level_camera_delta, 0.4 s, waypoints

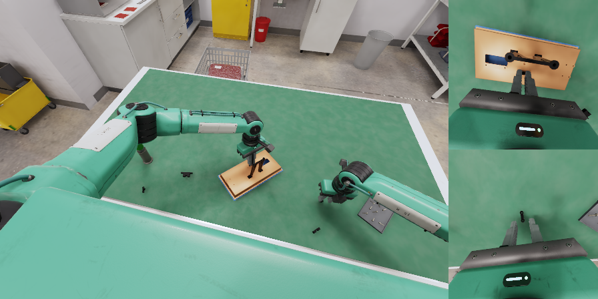R 408 729 265, -1 100 0, 99 1 -16, 26. L 117 699 424, 10 98 -18, -85 0 -53, 8. Base. Camera 772, 0 82 57, 100 0 0

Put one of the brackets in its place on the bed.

R500500500500500500500 L500517502501500499493 B500500500
